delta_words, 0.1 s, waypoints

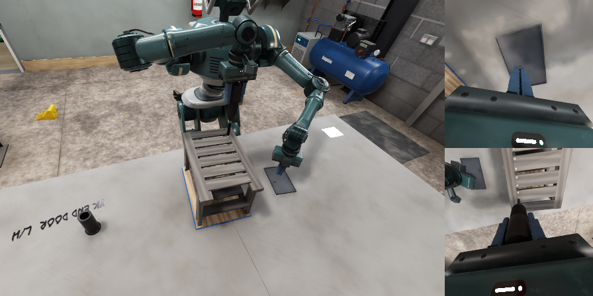R 75 363 624, 0 100 0, -91 0 -42, 37. L 320 681 594, -3 100 -2, 97 2 -26, 2. Base. Camera 735, 7 69 72, 99 -10 0

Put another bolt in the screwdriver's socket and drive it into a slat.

R right 76 up 35 away 24 tipaway 0 close 36 L left 31 up 75 away 39 tipaway 2 ccw 48 tipleft 33 close 2 B500500500
